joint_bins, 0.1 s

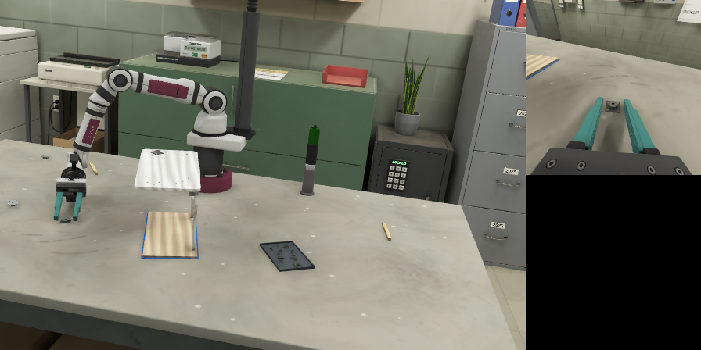R joints 58 72 88 72 78 -1, 439 -273 14, 88 32 -35, 35 -94 0, 38. Camera 1778 473 669, -94 -15 -32, -19 98 9

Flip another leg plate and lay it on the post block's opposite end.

128 125 130 127 127 130 121
